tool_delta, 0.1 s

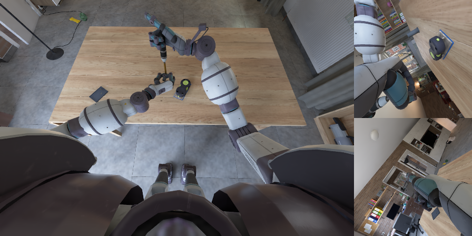R -127 344 456, -85 -6 -52, -53 2 85, 0, tips 86 116 98, 31 47 81, 7 45 74. L -68 557 502, -1 9 100, -100 1 -1, 0, tips 24 -50 133, 28 -66 135, 9 -55 83. Base. Camera 1504, 0 93 36, 100 0 0

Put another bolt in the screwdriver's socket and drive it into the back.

R500500500500500500500t498502501i501502497m500503495 L500499500500500488500t501496498i500501499m500500500
